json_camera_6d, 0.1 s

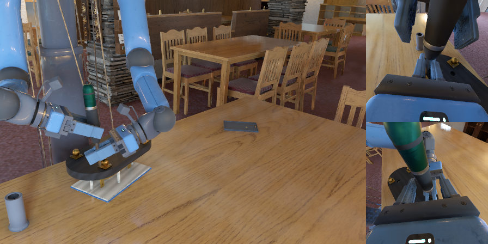R -233 17 873, 80 26 53, 46 29 -84, 60. L -248 94 894, -85 46 -25, -41 -29 87, 14. Base. Camera 573, 3 -92 -38
{"right": {"position": [-0.233, 0.017, 0.873], "rotation": [0.378, -0.918, -0.115, 0.461, 0.295, -0.837], "gripper": 0.060}, "left": {"position": [-0.248, 0.094, 0.894], "rotation": [-0.327, -0.842, -0.430, -0.406, -0.286, 0.868], "gripper": 0.014}, "base": [0.000, 0.000, 0.000]}

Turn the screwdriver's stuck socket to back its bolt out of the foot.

{"right": {"position": [-0.233, 0.017, 0.873], "rotation": [0.378, -0.918, -0.115, 0.461, 0.295, -0.837], "gripper": 0.060}, "left": {"position": [-0.248, 0.094, 0.893], "rotation": [-0.323, -0.835, -0.445, -0.445, -0.281, 0.850], "gripper": 0.000}, "base": [0.000, 0.000, 0.000]}
